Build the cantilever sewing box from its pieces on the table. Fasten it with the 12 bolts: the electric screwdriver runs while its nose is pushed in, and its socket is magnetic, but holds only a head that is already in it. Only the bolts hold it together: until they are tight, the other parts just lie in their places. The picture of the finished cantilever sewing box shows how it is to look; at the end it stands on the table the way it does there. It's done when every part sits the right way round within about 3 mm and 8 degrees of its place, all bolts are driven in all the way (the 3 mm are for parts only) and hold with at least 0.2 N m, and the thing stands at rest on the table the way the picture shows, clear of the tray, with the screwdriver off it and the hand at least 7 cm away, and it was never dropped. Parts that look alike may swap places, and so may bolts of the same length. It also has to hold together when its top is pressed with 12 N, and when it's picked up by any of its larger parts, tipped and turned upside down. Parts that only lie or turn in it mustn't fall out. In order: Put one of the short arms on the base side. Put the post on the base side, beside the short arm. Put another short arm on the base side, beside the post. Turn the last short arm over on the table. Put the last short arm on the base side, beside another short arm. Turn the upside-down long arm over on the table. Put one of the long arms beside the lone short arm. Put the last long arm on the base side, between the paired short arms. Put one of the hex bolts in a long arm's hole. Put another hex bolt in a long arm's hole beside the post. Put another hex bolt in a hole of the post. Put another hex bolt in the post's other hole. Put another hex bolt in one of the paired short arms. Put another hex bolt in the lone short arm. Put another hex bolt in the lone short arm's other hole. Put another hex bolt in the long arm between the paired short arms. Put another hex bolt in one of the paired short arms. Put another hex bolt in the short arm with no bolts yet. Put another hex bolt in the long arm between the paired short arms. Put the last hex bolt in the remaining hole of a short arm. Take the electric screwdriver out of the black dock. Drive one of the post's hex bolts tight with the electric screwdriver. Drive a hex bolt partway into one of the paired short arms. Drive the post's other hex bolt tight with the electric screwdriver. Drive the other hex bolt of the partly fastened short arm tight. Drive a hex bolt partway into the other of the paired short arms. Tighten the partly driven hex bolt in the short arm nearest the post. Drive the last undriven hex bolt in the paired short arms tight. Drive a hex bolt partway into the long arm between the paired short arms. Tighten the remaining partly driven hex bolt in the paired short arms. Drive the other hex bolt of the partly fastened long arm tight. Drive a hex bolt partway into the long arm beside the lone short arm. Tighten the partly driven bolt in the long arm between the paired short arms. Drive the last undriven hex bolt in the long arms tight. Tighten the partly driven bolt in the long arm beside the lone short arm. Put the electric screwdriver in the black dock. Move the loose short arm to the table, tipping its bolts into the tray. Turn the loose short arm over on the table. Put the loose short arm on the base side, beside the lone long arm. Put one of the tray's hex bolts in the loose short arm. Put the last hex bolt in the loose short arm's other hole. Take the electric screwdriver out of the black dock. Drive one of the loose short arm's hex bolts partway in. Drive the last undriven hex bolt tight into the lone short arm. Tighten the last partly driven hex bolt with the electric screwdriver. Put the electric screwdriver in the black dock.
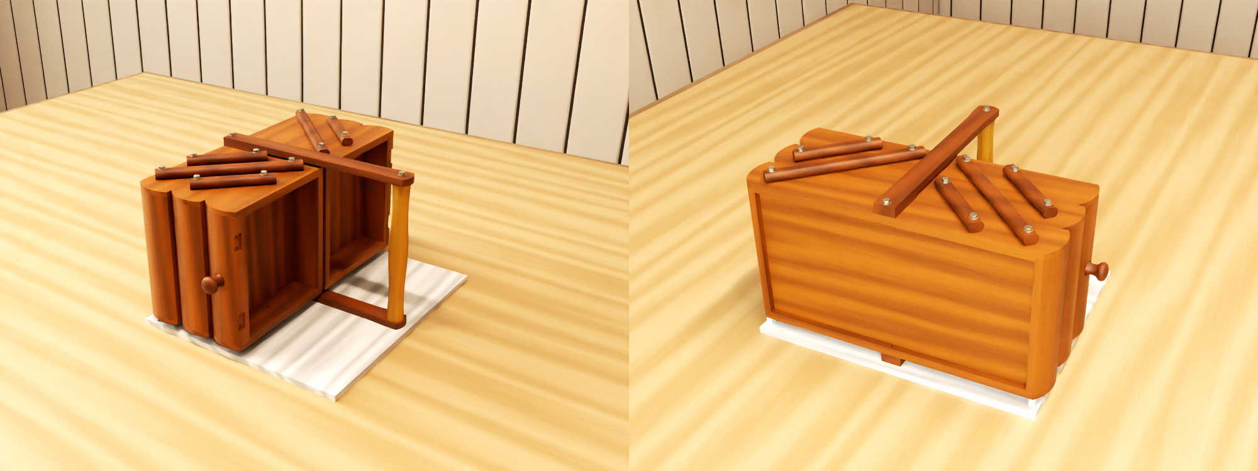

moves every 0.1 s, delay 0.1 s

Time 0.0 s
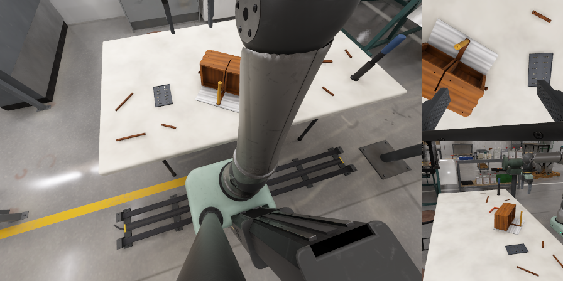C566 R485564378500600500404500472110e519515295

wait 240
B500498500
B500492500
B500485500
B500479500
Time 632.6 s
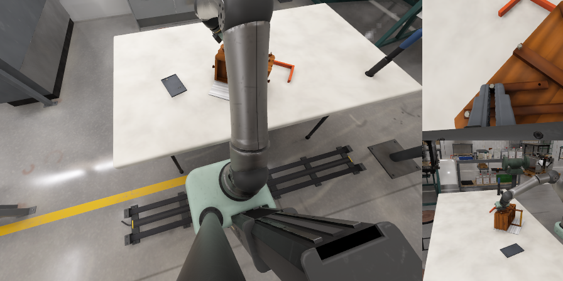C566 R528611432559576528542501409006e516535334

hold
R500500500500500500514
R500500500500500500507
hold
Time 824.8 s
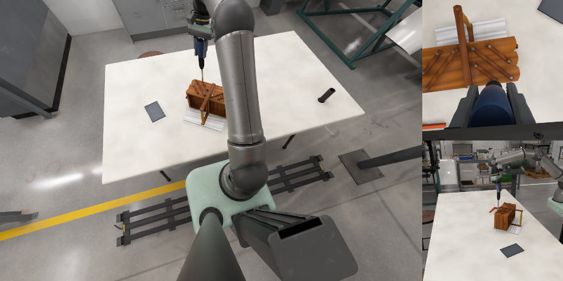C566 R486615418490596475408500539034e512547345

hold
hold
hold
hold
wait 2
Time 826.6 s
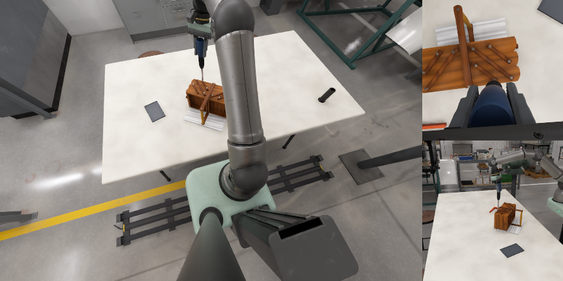C566 R487613418490596475408500538034e512547345

R505491501500494500500
R506496502500494500500
R506498502500494500500
R504500501500495500500
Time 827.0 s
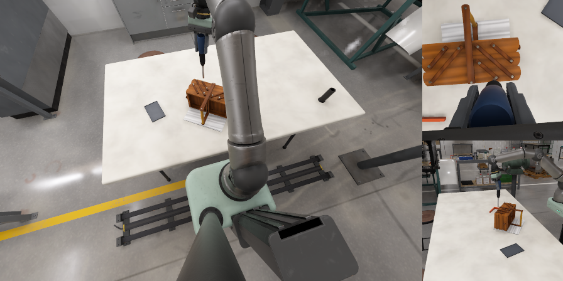C566 R489611419492596474405500530034e513548346

R502501501500496500500
R501501500
R500501500500499500500
R500501500
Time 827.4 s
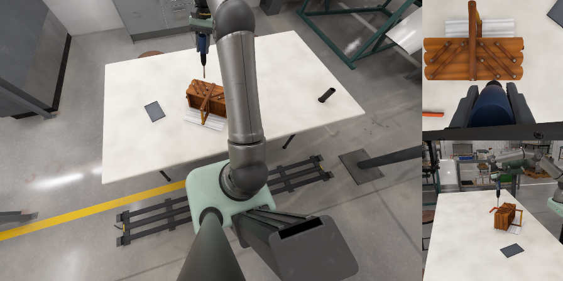C566 R490612419493596474404500526034e513548346

R500501500
hold
hold
hold
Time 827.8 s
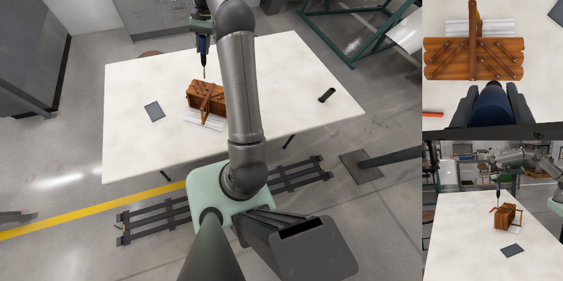C566 R490612419493596474403500526034e513548346

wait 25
R498500499
R497501499
R496502499
R495503498
R495503498
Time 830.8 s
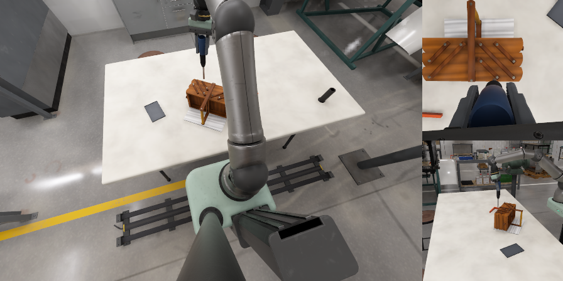C566 R488613419493596474403500526034e512548346

R497501499
R498501499
hold
hold
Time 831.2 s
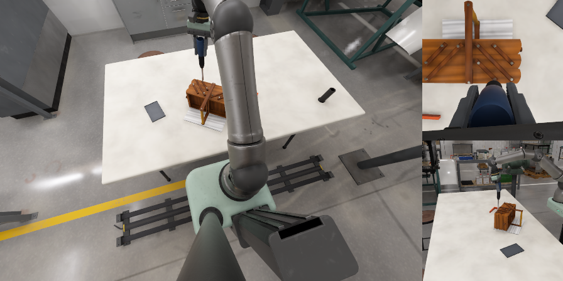C566 R487615418493596474403500526034e512548346

R500499500
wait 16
R500500500
R500502500
R500502500
hold
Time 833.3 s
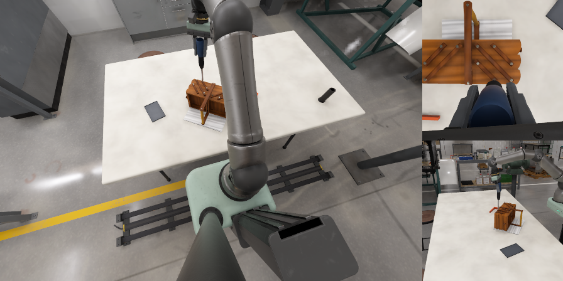C566 R487615418493596474403500526034e512548346

hold
hold
hold
hold
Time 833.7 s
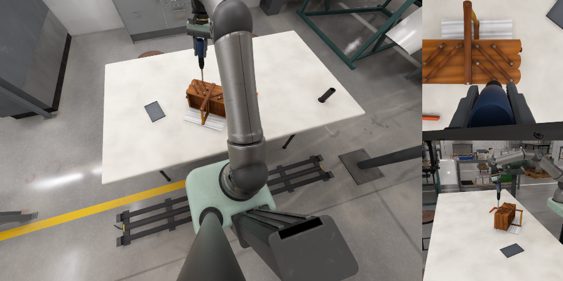C566 R487616418493596474403500526034e512548346

hold
hold
hold
hold
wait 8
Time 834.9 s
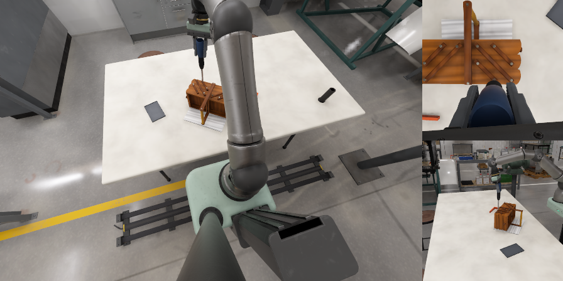C566 R487616418493596474403500526034e512548346

R502501502
R502501503
hold
R500501500
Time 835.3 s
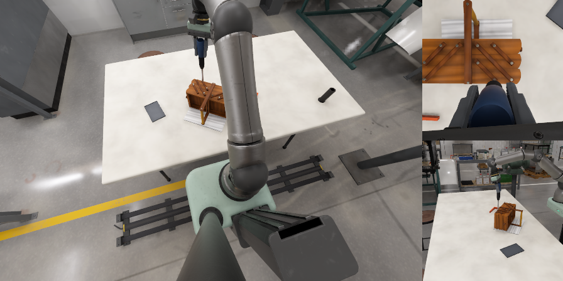C566 R487616419493596473403500526034e512549347

R497501498
R496501497501499499500
hold
R499500500500500501500
